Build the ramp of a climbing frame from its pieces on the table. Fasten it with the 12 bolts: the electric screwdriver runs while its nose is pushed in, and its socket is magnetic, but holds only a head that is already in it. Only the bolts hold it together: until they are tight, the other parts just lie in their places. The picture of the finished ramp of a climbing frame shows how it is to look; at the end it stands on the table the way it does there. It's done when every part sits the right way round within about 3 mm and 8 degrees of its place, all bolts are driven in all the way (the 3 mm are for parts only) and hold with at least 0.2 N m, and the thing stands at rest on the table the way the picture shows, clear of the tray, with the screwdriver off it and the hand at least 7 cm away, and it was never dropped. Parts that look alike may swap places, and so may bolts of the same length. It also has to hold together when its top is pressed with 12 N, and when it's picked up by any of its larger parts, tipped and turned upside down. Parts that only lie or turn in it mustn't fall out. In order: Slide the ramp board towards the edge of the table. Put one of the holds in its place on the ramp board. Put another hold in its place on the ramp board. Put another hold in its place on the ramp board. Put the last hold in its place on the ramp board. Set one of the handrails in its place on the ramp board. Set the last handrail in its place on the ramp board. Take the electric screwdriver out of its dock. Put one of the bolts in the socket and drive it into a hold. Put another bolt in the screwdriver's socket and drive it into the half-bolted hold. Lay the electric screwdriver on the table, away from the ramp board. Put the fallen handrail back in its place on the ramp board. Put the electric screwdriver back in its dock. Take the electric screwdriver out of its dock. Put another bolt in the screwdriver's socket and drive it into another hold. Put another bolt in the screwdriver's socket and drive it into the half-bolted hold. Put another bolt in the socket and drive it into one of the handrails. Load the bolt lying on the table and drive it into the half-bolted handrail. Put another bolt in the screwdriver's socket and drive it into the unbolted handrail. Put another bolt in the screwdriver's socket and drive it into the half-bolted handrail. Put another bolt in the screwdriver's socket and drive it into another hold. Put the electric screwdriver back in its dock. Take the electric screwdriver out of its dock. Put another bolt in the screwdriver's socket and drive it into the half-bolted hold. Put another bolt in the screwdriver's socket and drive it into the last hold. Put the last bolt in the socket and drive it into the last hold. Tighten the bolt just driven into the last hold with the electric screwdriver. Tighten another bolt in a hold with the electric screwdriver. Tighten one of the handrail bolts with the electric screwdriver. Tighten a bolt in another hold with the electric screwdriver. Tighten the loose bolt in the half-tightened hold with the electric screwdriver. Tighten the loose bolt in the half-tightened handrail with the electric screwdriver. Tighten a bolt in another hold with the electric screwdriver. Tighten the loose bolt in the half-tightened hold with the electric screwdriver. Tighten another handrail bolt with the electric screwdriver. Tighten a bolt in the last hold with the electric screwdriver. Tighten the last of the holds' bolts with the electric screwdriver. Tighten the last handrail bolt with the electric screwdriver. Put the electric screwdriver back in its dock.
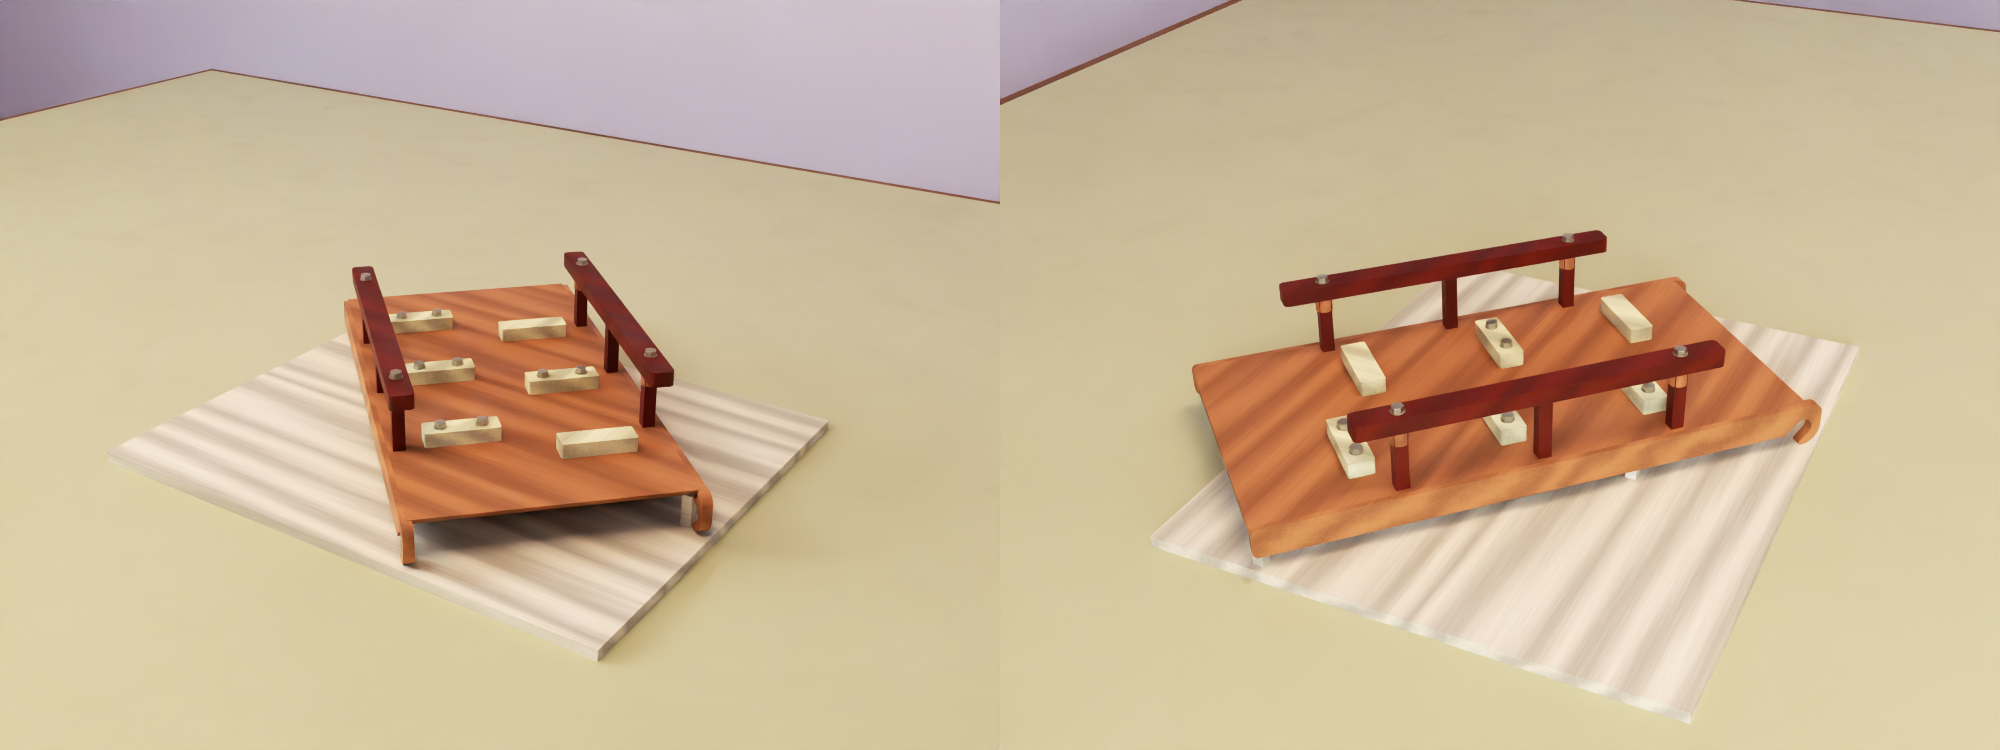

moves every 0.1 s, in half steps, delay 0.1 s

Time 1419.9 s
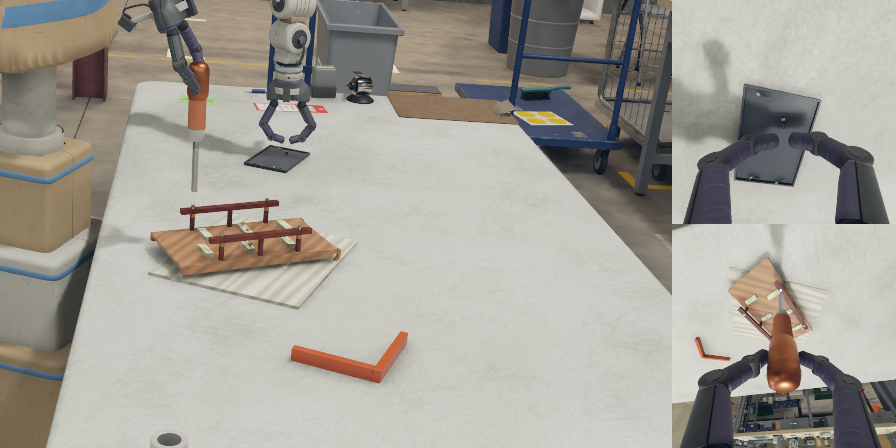C521 R453610691540592499513495599029t500476645i500522646e410526646 L490675825505600500600495493009t500513630i500487630e454571855

L498520498
L496528499
L496528501
L498520500
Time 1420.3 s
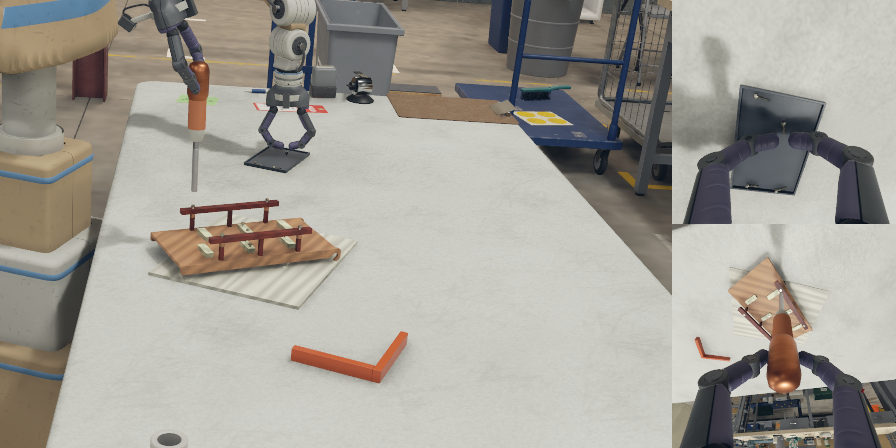C521 R453610691540592499513495599029t500476645i500522646e410526646 L490679825505600500600495493009t500513630i500487630e455573854

L498510500
L498504498t500499500i500501500
Lt500498499i500502500
L498502500t500496498i500506498
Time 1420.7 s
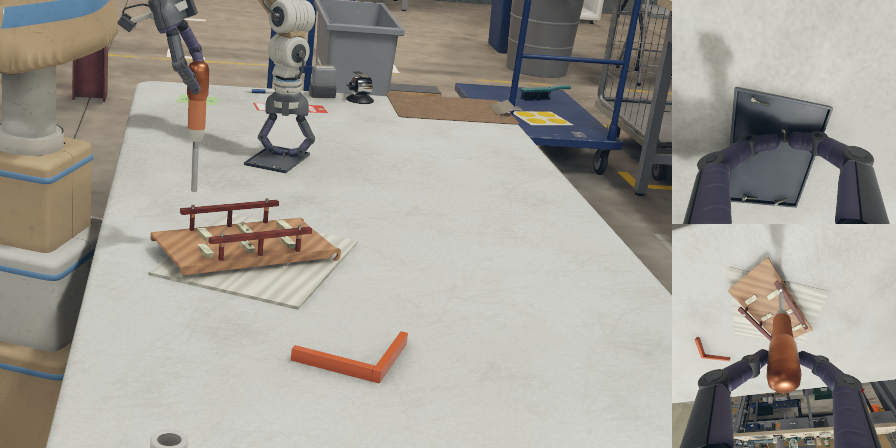C521 R453610691540592499513495599029t500476645i500522646e410526646 L490682826505600500600495493008t500513630i500488629e455575853

L498502500t500494497i500509496
Li500508497
Lt500495498i500507497
L496500499t500497500i500505499
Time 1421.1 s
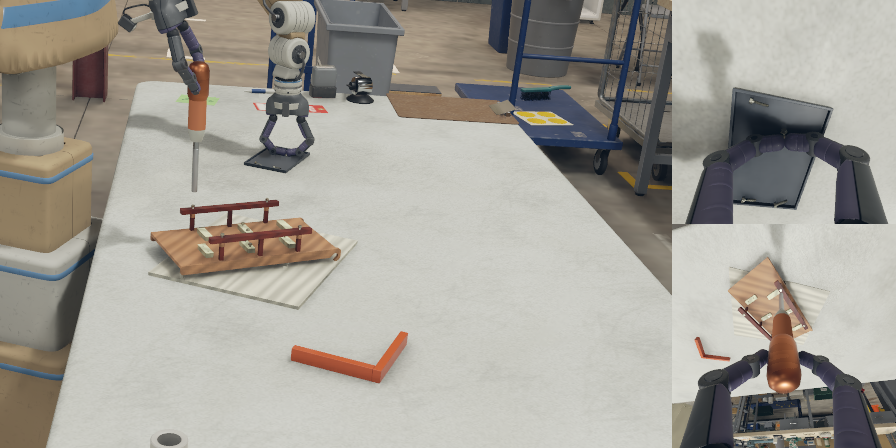C521 R453610691540592499513495599029t500476645i500522646e410526646 L490683826505600500600495493000t500508627i500493627e455575852

Lt500495498i500508497
L498502498i500508496
Lt500493497i500510495
L498504498
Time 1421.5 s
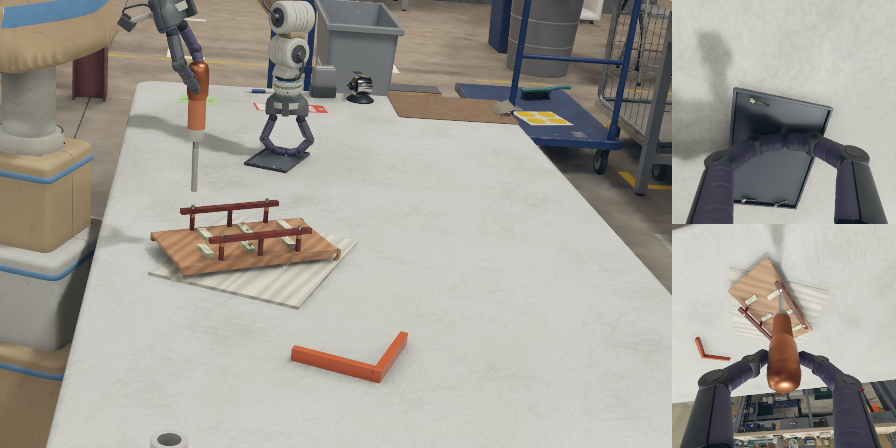C521 R453610691540592499513495599029t500476645i500522646e410526646 L490682826505600500600495493000t500508628i500494628e455575852

hold
hold
L496502499
L496498499
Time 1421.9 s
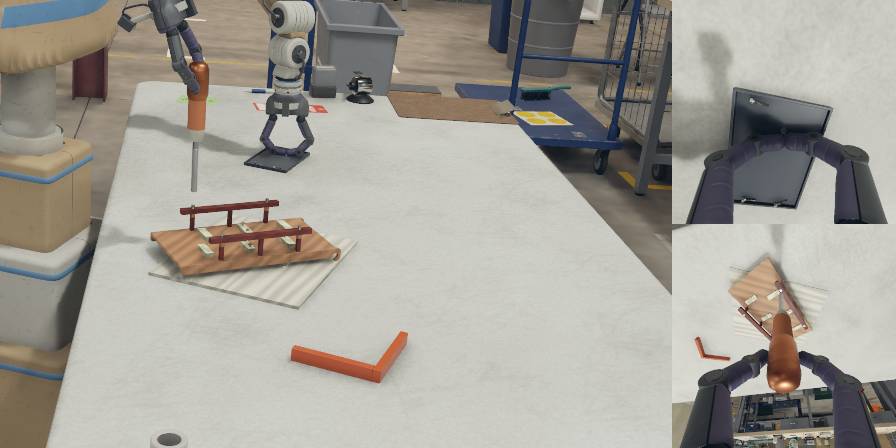C521 R453610691540592499513495599029t500476645i500522646e410526646 L490682826505600500600495493000t500508628i500494628e455575852

L496492499
L495488497
L498486498t500493497i500511494
L498486498t500493496i500511493
